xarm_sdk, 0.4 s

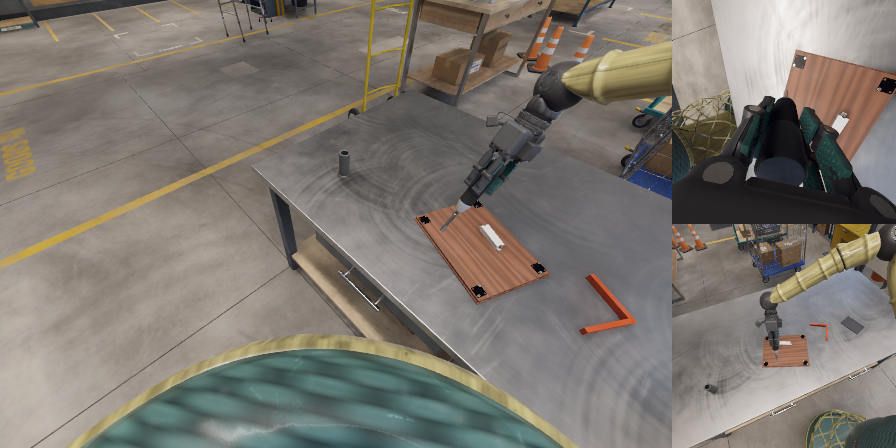R 691 -242 212, -21 30 -93, 45 -82 -36, 34. Camera 127 13 662, 63 12 -77, 19 -98 0
arm.set_servo_cartesian([691.1, -242.4, 211.8, -159.0, 2.0, 29.7])
arm.set_gripper_position(260)

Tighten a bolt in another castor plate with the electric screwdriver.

arm.set_servo_cartesian([594.5, -270.2, 221.5, -170.7, 2.6, 30.6])
arm.set_gripper_position(0)
